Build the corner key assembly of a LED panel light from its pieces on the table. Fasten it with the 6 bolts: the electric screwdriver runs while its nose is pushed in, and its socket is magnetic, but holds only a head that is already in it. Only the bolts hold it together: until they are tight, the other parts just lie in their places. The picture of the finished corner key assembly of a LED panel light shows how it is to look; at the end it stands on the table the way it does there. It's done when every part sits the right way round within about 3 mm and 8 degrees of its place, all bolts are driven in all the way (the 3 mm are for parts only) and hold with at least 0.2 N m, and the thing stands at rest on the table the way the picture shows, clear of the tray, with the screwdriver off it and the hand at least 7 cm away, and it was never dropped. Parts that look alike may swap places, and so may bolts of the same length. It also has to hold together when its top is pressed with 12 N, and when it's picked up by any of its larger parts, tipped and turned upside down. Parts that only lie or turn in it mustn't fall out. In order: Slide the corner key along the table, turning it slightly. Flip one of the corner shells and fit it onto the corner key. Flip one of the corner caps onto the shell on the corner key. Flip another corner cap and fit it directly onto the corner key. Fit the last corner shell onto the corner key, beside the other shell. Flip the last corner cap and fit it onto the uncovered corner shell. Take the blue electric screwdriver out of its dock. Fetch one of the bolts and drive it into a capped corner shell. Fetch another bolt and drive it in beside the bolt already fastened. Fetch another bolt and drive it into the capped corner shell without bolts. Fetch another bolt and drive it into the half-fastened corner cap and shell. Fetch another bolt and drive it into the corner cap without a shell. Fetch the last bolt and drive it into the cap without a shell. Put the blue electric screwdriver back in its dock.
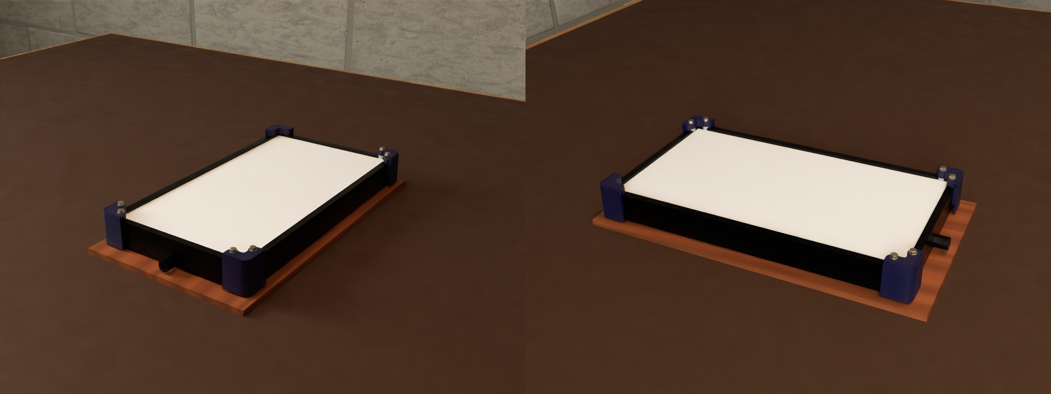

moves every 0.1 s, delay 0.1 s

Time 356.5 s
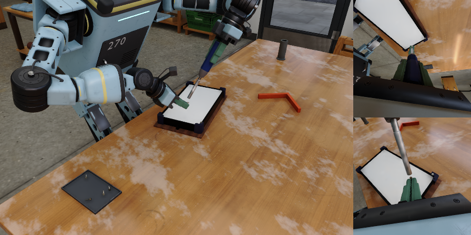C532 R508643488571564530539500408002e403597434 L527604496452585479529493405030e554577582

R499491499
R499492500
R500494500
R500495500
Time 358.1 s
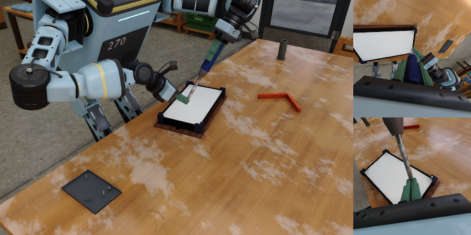C532 R508638488571564530539500408001e403595434 L527604496452585480447453429030e553581581

R500499500 L500499500513477506500e502494502
Re501497499 L500499500519466508500
L500499501520463509500
R501499500500500500500 L500499501521463509500
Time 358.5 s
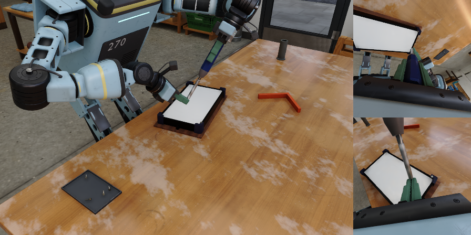C532 R508638488571564530539500408001e403595433 L527603496452585479481467408030e554580581

R500501500 L500501500519467508500
L500499499510483504500
R500499500 L500500500502497501500
hold
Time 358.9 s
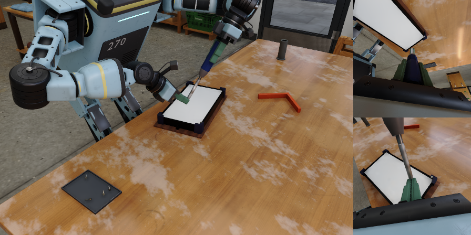C532 R508638488570565530539500408001e403594433 L527604496452585479519487403030e554578582

hold
hold
hold
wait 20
R500500500500500500515
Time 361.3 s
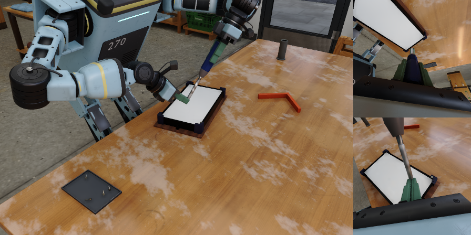C532 R508638488570565530539500408001e403594433 L528604496451585479518486403030e554578582

hold
hold
L499498500
R498502499
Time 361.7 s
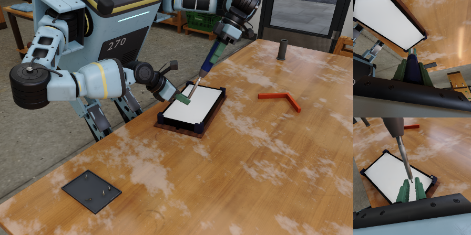C532 R508638488570565530539500408016e403594433 L528604496452585480518487403030e554578582

R493508497
R492515497 L500499499500500499500
R497521499 L499498496501500497500
R502524501 L497499491503499495500
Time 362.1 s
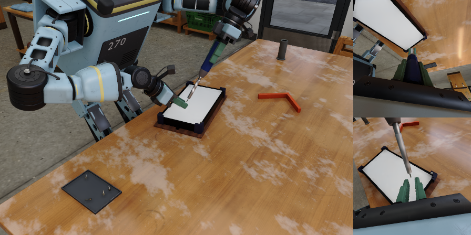C532 R506644487570565530539500408016e401597434 L527604496453586480518487402030e553577581

R504522503 L495501487504498493500
R503517502 L493502484505497490500
R502512501 L491502481506497488500e484481475
R501508501 L489502478507496486500
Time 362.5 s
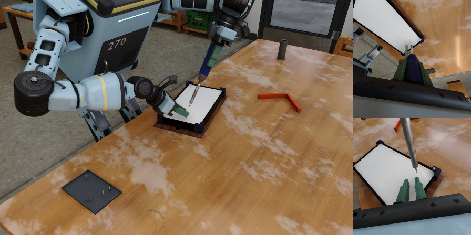C532 R508651488570565530539500408016e402601435 L525605490465592485520491402030e550574574

R500506501 L489503477507496485500
R500505500 L490504478506497486500
R500503500 L491503481505497488500
L493503485504497491500
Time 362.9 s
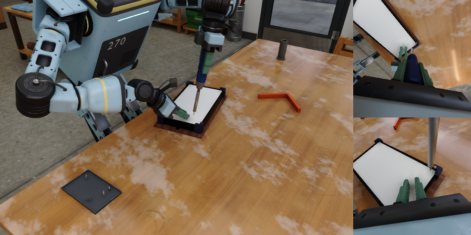C532 R508653488571564530539500408016e403602436 L520606480486599493523497403030e539566561

L495503489503498493500
L497503492502499495500
L498503494501499496500
L498502496501499497500
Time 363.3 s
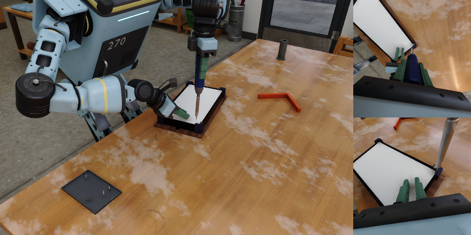C532 R508653488571564530539500408016e403602436 L518608476496600498526499403030e531564553

L498503498
L499503499
L500502500
L500501500
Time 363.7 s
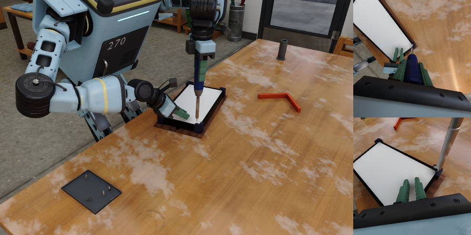C532 R508653488571564530539500408016e403603436 L517610475498600498526499404030e529564551

hold
hold
hold
hold
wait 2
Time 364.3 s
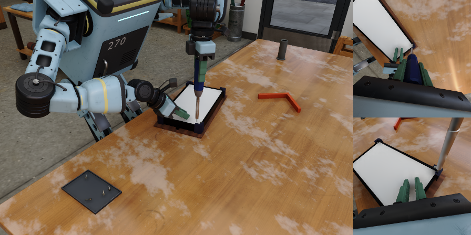C532 R508653488571564530539500408016e403603436 L517610475498600498526499404030e529565551

hold
hold
hold
hold
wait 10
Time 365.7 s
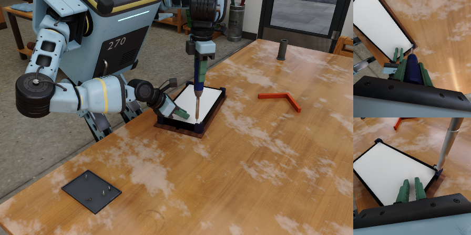C532 R508653488571564530539500408016e403603436 L517610475498600498526499404030e530565551

hold
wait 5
L500500500
L500501499
L501502499
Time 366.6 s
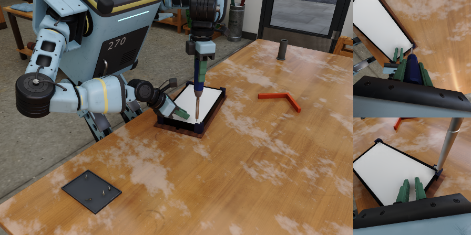C532 R508653488571564530539500408016e403603436 L517610475498600498526499404030e530565551

hold
L501501500
L500501500
L500501501
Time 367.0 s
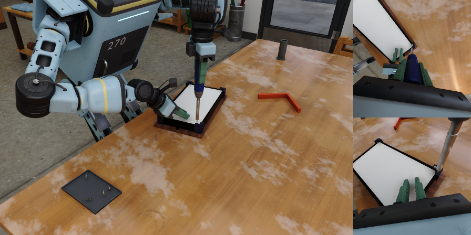C532 R508653488571564530539500408016e403603436 L517611475498600498526499404030e529565551

L500501501
L500501500
L500501500
hold
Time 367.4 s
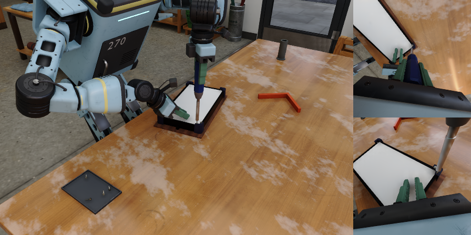C532 R508653488571564530539500408016e403603436 L517612475498600498526499404030e530566552

L500499500
L500499499
hold
L501500500
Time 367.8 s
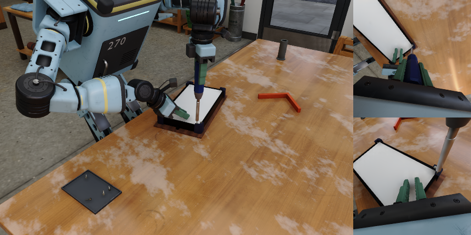C532 R508653488571564530539500408016e403603436 L517612475498600498526499404030e530566551

hold
L500501500
L499502500
L500502500
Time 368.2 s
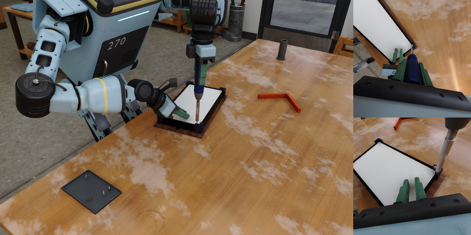C532 R508653488571564530539500408016e403603436 L517613475498600498526499404030e530566551

L500502500
L500502500
hold
L500501500
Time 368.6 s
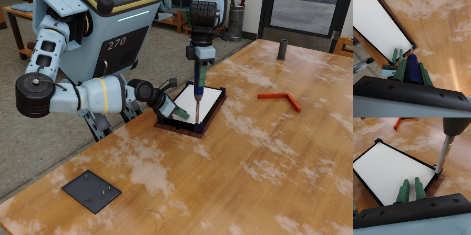C532 R508653488571564530539500408016e403603436 L517614475498600498526499404030e530567551

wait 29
L500502500
L500504500
hold
R500503499 L500504500
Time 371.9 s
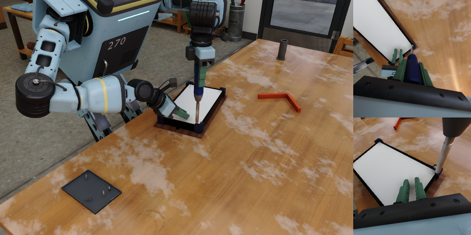C532 R508653488571564530539500408016e403603436 L517615475498600498526498404030e530567552

hold
hold
hold
hold
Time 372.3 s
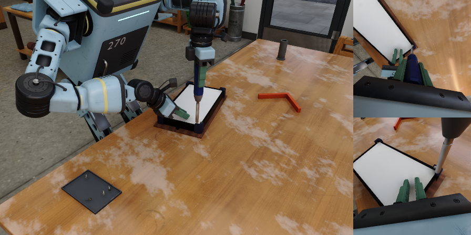C532 R508653488571564530539500408016e403602436 L517615475498600498526498404030e530567552

hold
hold
L501503499
hold
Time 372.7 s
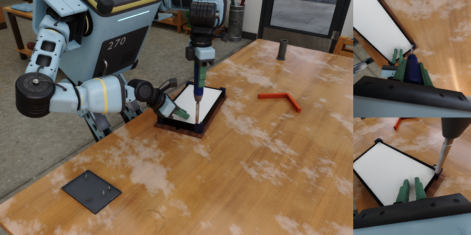C532 R508653488571564530539500408016e403602436 L517615475498600498526498404030e530567552

hold
L500503500
hold
hold
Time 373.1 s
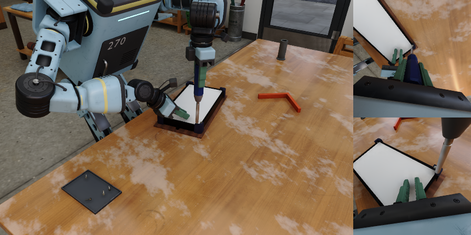C532 R508653488571564530539500408016e403602436 L517615475498600498526498404030e530567552

hold
hold
L501504500
hold
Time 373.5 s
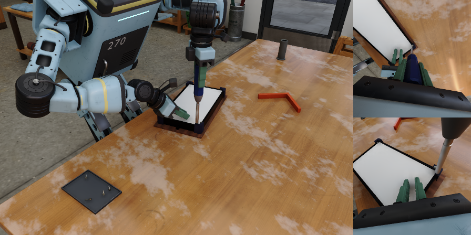C532 R508653488571564530539500408016e403602436 L517615475498600498526498404030e530567552

L500503500
hold
hold
L501503499
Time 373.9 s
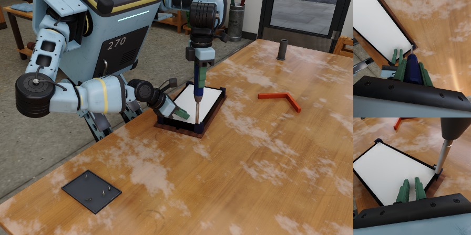C532 R508653488571564530539500408016e403602436 L517615475498600498526498404030e530568552

hold
L500503500
L500503500
Le500498500
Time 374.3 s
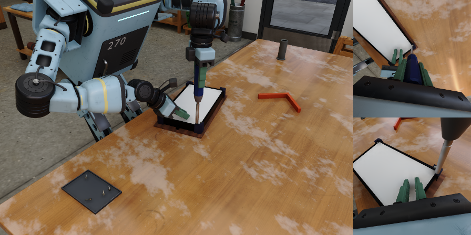C532 R508653488571564530539500408016e403602436 L517615475498600498526498404030e530568552

hold
L500503500
hold
hold
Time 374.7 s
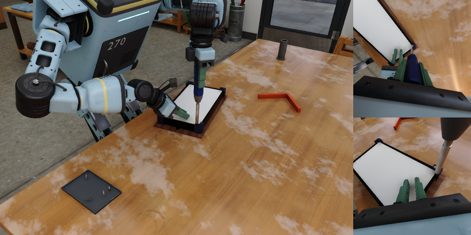C532 R508653488571564530539500408016e403603436 L517615475498600498526498404030e530567552

L501504500
hold
hold
hold
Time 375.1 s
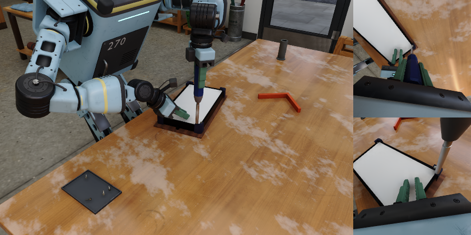C532 R508653488571564530539500408016e403603436 L517616475498600498526498404030e530567552

hold
hold
hold
hold
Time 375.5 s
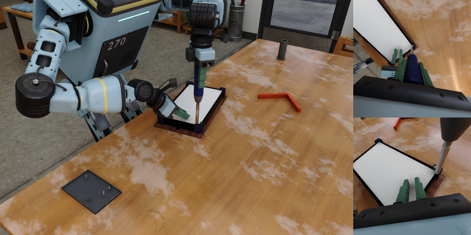C532 R508653488571564530539500408016e403603436 L517616475498600498526498404030e530567552

L500504500
hold
hold
hold
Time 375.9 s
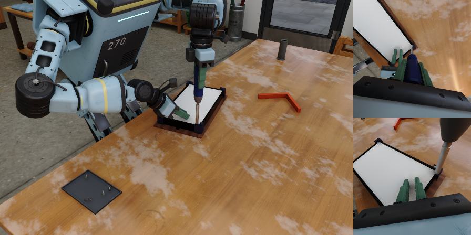C532 R508653488571564530539500408016e403603436 L517616475498600498526498404030e530567552

hold
hold
hold
hold
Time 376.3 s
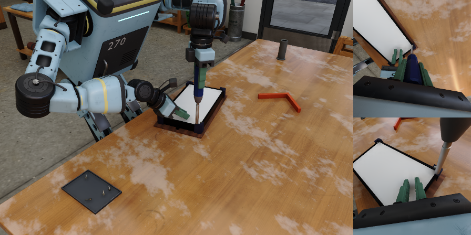C532 R508653488571564530539500408016e403603436 L517616475498600498526498404030e530567552

L501504500
hold
hold
hold
